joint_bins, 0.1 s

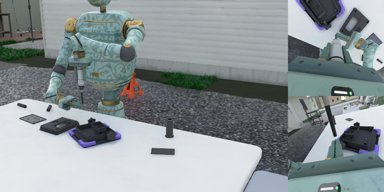R joints 26 11 -45 67 129 -74 -79, 374 67 116, -17 97 -19, 99 17 0, 2. L joints 76 27 -76 115 122 -127 145, 377 79 288, 0 0 -100, 26 -97 0, 34. Torso joints 410. Base. Camera 1780 1328 742, -82 -49 -29, -51 86 -1

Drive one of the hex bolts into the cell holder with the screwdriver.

128 128 128 128 128 128 128 0 127 128 128 128 126 129 128 0 128 128 128 128
